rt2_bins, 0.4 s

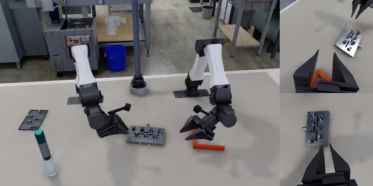R 413 -82 84, -1 54 -84, 100 0 -1, 21. L 466 160 90, 21 -73 -65, -96 -26 -1, 45. Camera 1211 -80 847, -81 6 -58, 8 100 -1

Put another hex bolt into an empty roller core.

0 149 59 136 117 113 118 183 128 128 128 128 128 128 100
